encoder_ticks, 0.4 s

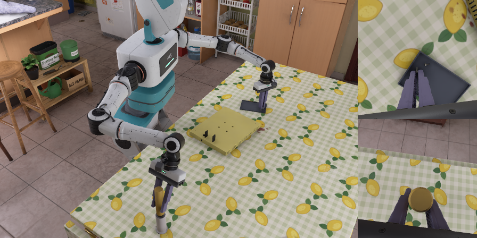R joints 95 83 -96 87 -112 96 -74, 385 -647 149, -10 -39 -92, -97 23 0, 31. L joints 74 37 -83 58 81 -81 -20, 582 324 15, 0 0 -100, -66 -75 0, 6. Torso joints 327. Base. Camera 769 -1335 1153, -32 73 -61, 92 39 -2
3125,2987,952,3032,773,3135,1209,31,2892,2470,1103,2713,2968,1125,1816,6,327,0,0,2048

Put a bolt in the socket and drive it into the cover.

3125,2988,952,3034,772,3132,1211,0,2889,2537,1109,2816,2965,1113,1851,0,327,0,0,2048
